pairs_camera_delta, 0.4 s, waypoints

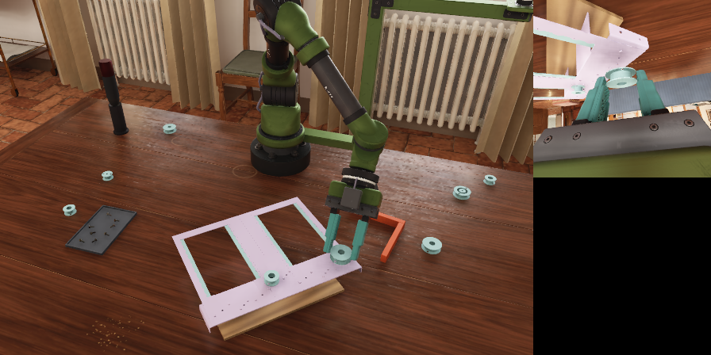R 140 136 853, -26 96 -7, 92 22 -33, 40. Camera 1478, -1 -81 -58

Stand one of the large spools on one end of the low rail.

position x=+0 y=+11 z=+8 rotation rx=-0.7 ry=-0.1 rz=+0.1 grip=-2
